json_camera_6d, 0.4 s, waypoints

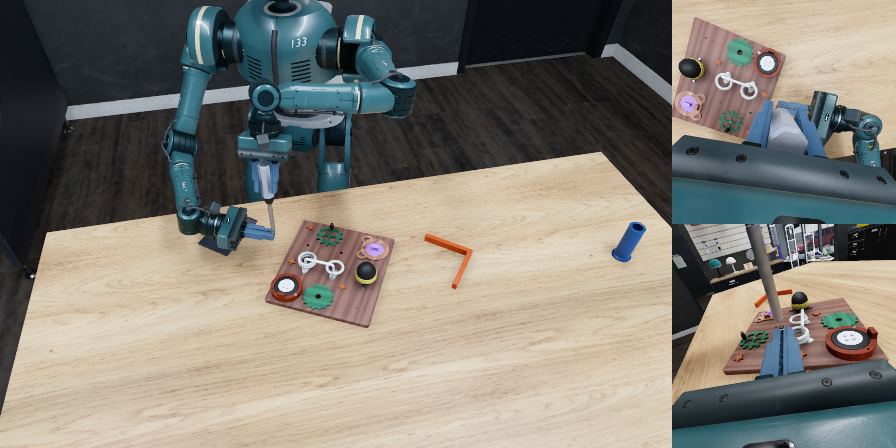R -168 27 1302, 98 17 -4, -16 71 -69, 2. L -160 -85 1172, -4 90 44, -99 -10 11, 28. Base. Camera 1044, -1 -70 -72
{"right": {"position": [-0.168, 0.027, 1.302], "rotation": [0.087, -0.683, -0.725, -0.156, 0.709, -0.688], "gripper": 0.002}, "left": {"position": [-0.160, -0.085, 1.172], "rotation": [-0.146, 0.432, -0.890, -0.988, -0.102, 0.112], "gripper": 0.028}, "base": [0.000, 0.000, 0.000]}

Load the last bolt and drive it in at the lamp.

{"right": {"position": [-0.167, 0.026, 1.302], "rotation": [0.087, -0.684, -0.725, -0.156, 0.709, -0.688], "gripper": 0.000}, "left": {"position": [-0.160, -0.077, 1.180], "rotation": [-0.145, 0.432, -0.890, -0.988, -0.102, 0.112], "gripper": 0.000}, "base": [0.000, 0.000, 0.000]}
